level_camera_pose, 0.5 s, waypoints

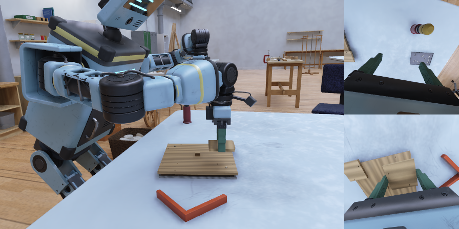R 138 282 746, 0 100 0, -12 0 -99, 74. L 135 151 1268, 1 100 0, 31 -1 95, 100. Base. Camera 385, -1 24 97, 100 4 0
R534571436500600500488500401074 L534538567501600500531499595100 B500500500

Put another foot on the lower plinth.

R534570437500600500488500401064 L534538567500600500531500595100 B502484500
